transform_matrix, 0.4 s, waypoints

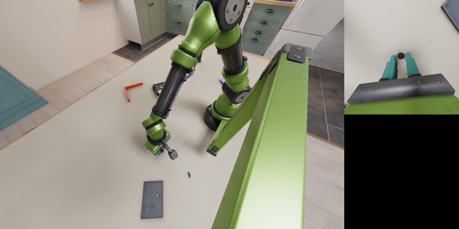R 165 320 778, 0 0 -100, 6 100 0, 26. Camera 21 439 1297, 33 -49 -81, -83 -56 0
matrix: -0.998 0.063 -0.003 0.165 0.063 0.998 -0.004 0.320 0.003 -0.004 -1.000 0.778; gripper: 0.026

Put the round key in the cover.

matrix: -0.998 0.063 -0.003 0.165 0.063 0.998 -0.003 0.320 0.003 -0.003 -1.000 0.779; gripper: 0.003
